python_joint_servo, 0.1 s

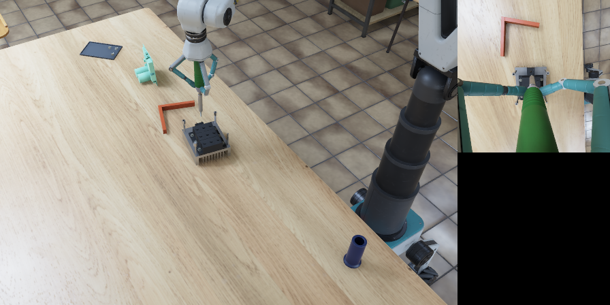R joints 73 68 -87 101 82 -80 -105, 525 -438 190, -4 1 -100, -75 67 3, 20, tips 0 -17 165, 14 8 165, -14 8 165. Torso joints 486. Base. Camera 1101 589 1141, -39 -58 -72, -84 54 1
arm.servo_j([1.268, 1.178, -1.521, 1.755, 1.434, -1.389, -1.827])
arm.gripper.move(0.020)
arm.move_thumb(0.000, -0.017, 0.165)
arm.move_index(0.014, 0.008, 0.165)
arm.move_middle(-0.014, 0.008, 0.165)
torso.move(0.486)
base.move(0.000, 0.000, 0.000)

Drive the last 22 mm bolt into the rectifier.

arm.servo_j([1.273, 1.166, -1.519, 1.731, 1.438, -1.401, -1.831])
arm.gripper.move(0.006)
arm.move_thumb(0.000, -0.002, 0.157)
arm.move_index(-0.008, -0.006, 0.149)
arm.move_middle(0.003, -0.002, 0.153)
